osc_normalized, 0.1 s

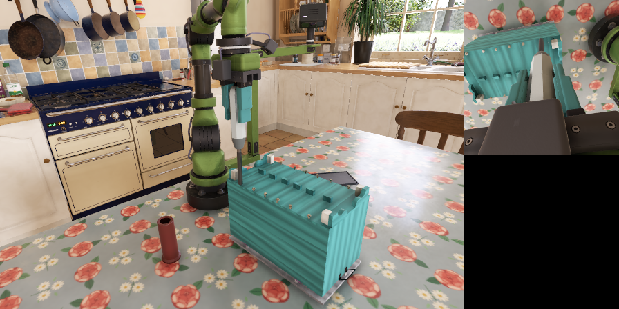R 259 -69 350, 1 0 -100, -100 -10 -1, 32. Camera 718 -415 500, -75 53 -39, 59 80 -5

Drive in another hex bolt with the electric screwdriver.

[0.000, 0.000, 0.000, 0.000, 0.000, 0.000, 0.99]
